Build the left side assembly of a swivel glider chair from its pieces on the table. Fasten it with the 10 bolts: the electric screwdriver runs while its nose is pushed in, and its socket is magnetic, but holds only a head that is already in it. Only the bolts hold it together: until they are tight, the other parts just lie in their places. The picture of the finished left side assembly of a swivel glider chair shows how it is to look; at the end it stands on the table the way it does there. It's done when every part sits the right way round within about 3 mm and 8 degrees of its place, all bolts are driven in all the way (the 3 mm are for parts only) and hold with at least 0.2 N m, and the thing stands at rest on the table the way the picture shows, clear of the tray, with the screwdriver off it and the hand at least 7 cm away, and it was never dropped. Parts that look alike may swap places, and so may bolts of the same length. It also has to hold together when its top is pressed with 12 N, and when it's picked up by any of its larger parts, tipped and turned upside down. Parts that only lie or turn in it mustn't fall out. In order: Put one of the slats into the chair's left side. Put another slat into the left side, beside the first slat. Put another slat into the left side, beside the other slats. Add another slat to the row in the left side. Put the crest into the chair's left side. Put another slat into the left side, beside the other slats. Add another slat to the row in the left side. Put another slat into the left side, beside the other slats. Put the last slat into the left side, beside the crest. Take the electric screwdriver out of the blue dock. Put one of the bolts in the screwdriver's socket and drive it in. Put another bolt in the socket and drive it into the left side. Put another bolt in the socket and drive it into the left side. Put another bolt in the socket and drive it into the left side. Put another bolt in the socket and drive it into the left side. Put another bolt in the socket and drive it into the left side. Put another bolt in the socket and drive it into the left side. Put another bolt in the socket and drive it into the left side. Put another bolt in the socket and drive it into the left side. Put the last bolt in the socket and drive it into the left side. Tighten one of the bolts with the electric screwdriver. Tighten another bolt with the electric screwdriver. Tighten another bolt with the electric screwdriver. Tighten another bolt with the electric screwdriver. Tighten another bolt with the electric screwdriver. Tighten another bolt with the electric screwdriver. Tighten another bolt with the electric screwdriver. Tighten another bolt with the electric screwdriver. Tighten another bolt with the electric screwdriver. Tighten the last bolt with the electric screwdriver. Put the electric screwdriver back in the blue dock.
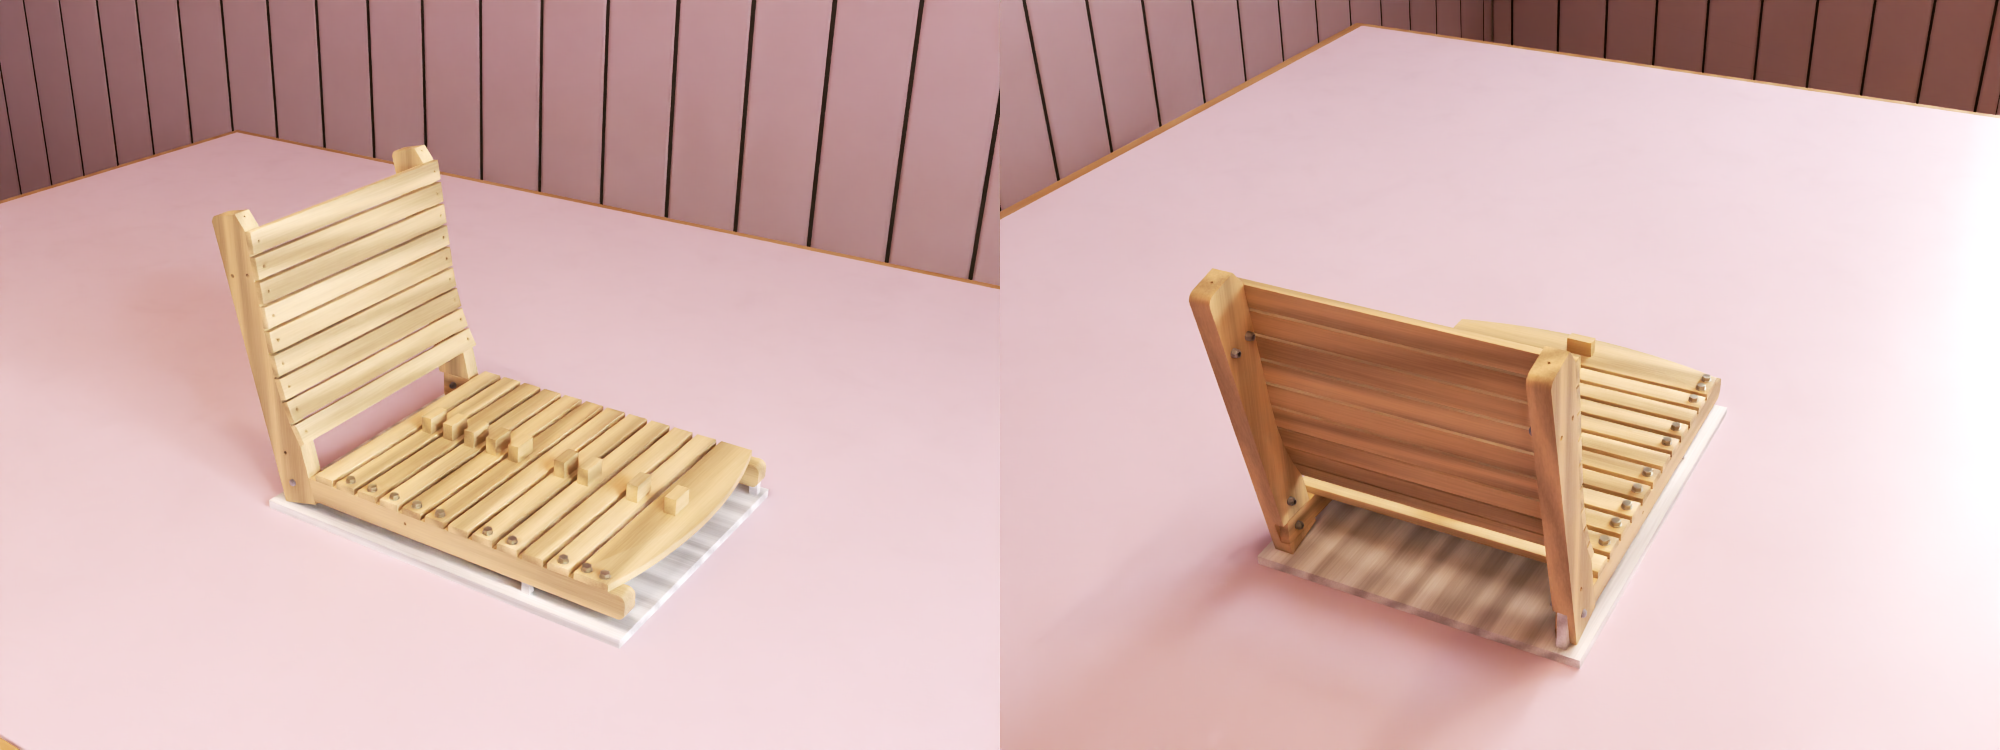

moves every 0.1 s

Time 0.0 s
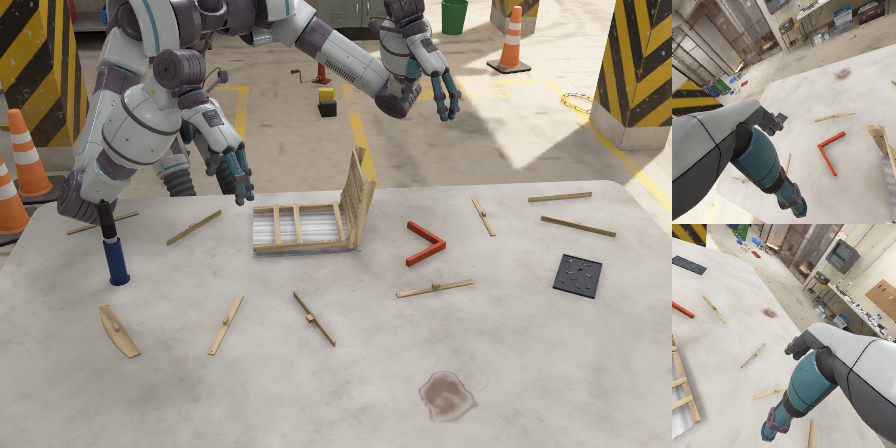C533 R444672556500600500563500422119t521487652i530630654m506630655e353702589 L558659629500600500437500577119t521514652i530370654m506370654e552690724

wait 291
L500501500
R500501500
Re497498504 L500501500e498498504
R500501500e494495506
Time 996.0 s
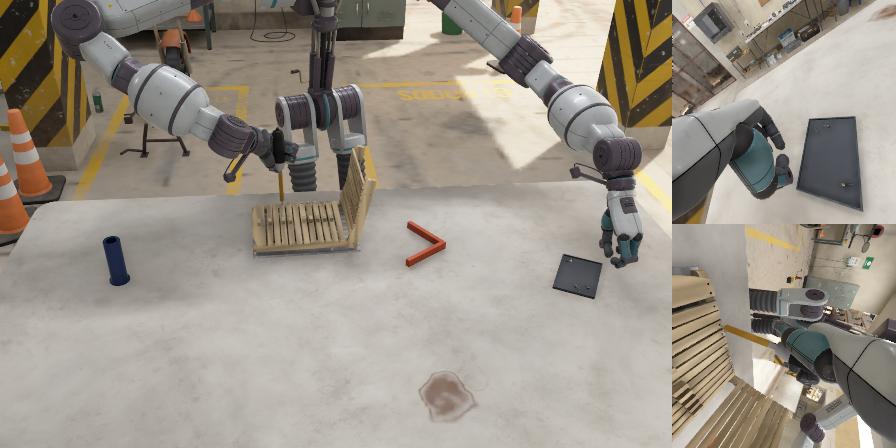C533 R483701635590543509484514598000t586617598i531558600m507549587e350616643 L668731563500600500483500599001t524458633i527426635m509446593e638655697

R499500499 L500500500
hold
R500500499
R500500500
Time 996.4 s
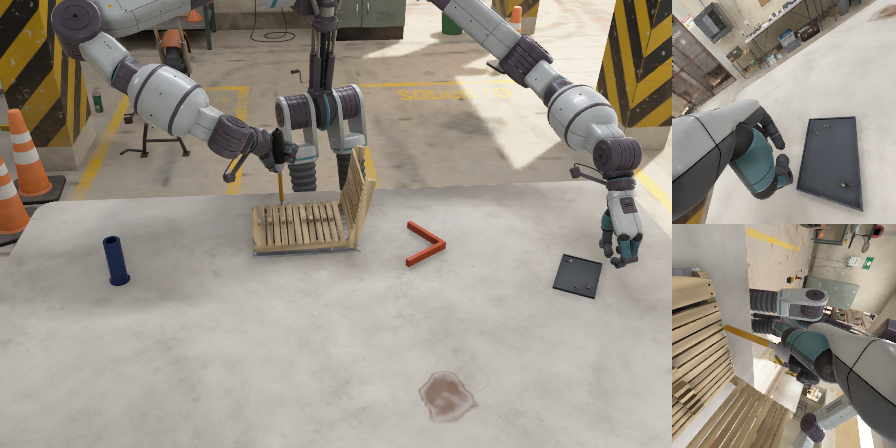C533 R482701635590543509484514598000t586617598i531558600m507549587e350616642 L668731563500600500483500599001t524458633i527426635m509446593e638655697

hold
R500499501
hold
R499499500
hold
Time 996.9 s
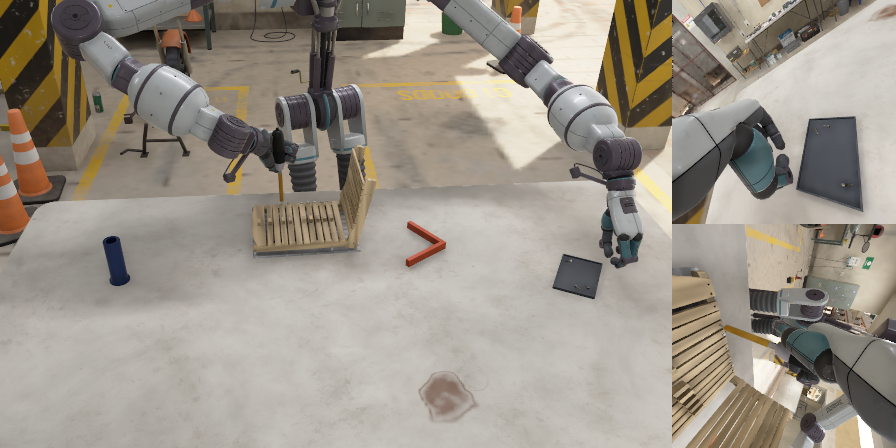C533 R482701635590543509484514598000t586617598i531558600m507549587e350616642 L668731563500600500483500599001t524458633i527426635m509446593e638655697

R499500499
R500500499
R501500500
hold
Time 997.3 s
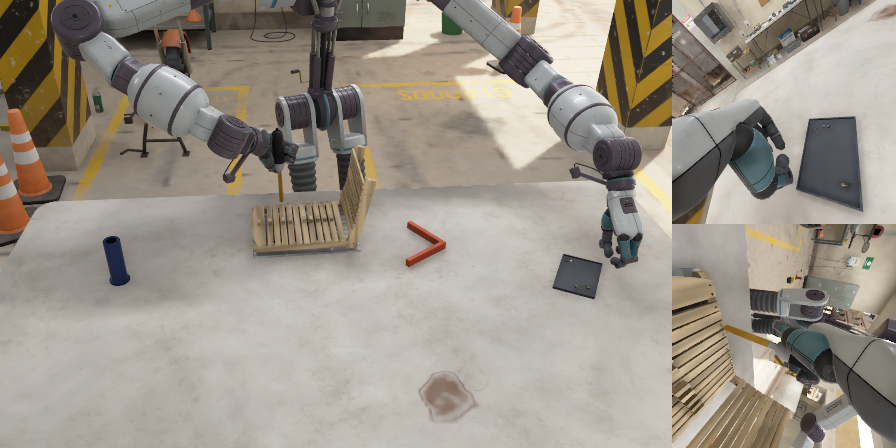C533 R482701635590543509484514598000t586617598i531558600m507549587e350616642 L668731563500600500483500599001t524458633i527426635m509446593e638655697

hold
R499499501
hold
R500500500
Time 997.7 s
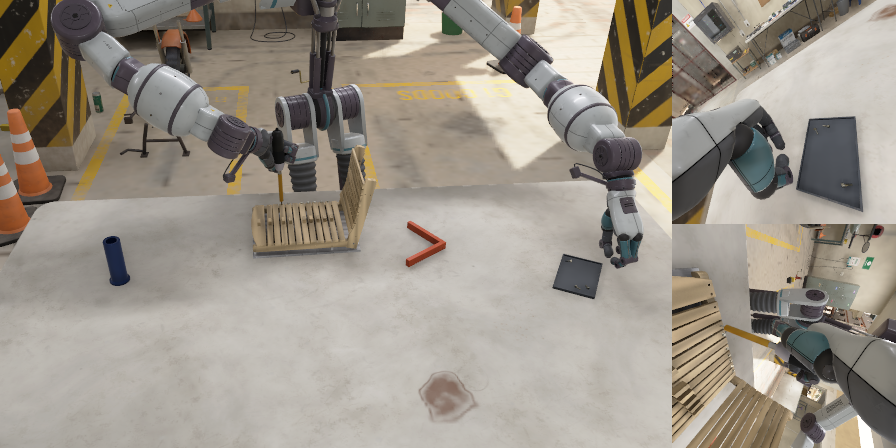C533 R482701635590543508484514598000t586617598i531558600m507549587e350616643 L668731563500600500483500599001t524458633i527426635m509446593e638655697

R501501499
hold
hold
hold
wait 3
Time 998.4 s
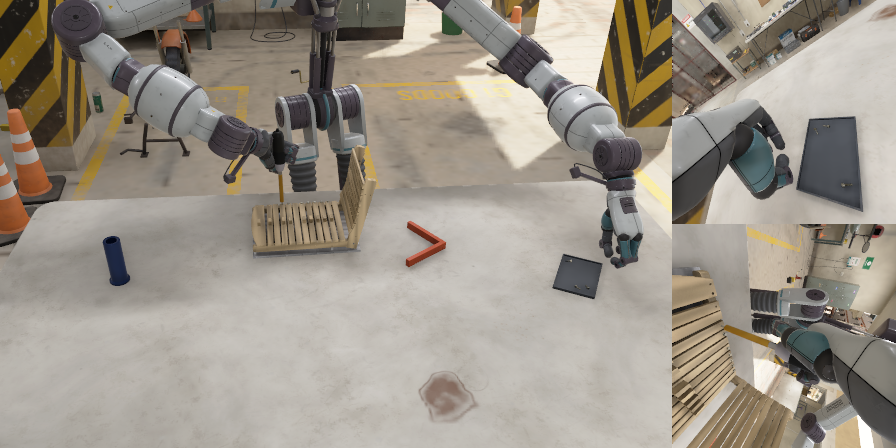C533 R483701635590543509484514598000t586617598i531558600m507549587e350617643 L668731563500600500483500599001t524458633i527426635m509446593e638655697

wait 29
R499501500
R499502500
R499502501
R500501501
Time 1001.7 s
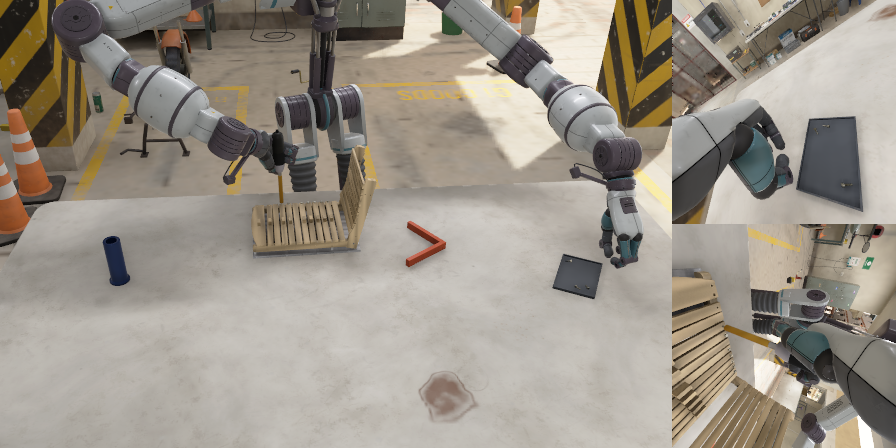C533 R482702635590543509484514598000t586617598i531558600m507549587e350617643 L668731563500600500483500599001t524458633i527426635m509446593e638655697

R500501500
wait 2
R500500500
hold
R499500500
R500500500
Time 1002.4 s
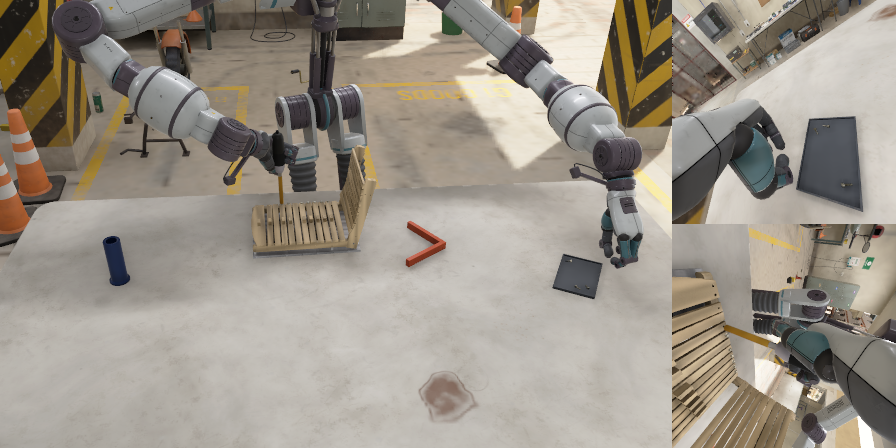C533 R482703635590543509484514598000t586617598i531558600m507549587e350618643 L668731563500600500483500599001t524458633i527426635m509446593e638655697

R501500500
hold
R499499500
R500500500
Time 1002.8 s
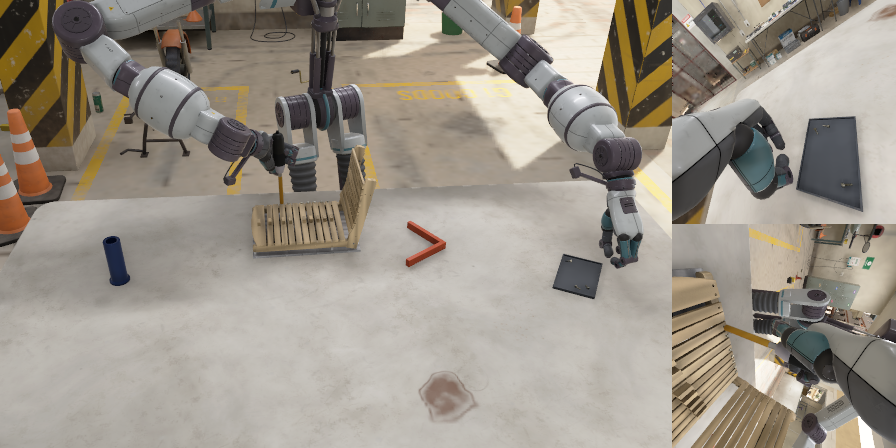C533 R482703635590543509484514598000t586617598i531558600m507549587e350618643 L668731563500600500483500599001t524458633i527426635m509446593e638655697

hold
hold
hold
hold
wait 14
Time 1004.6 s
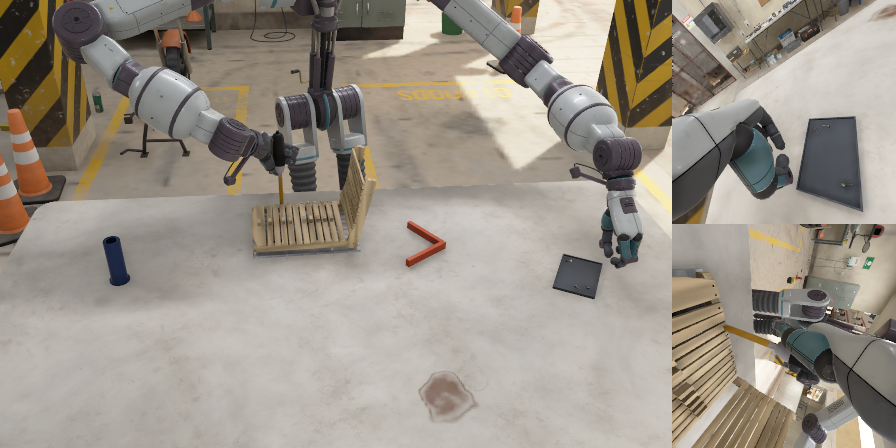C533 R482703635590543509484514598000t586617598i531558600m507549587e350618643 L668731563500600500483500599001t524458633i527426635m509446593e638655697

hold
hold
hold
hold
hold
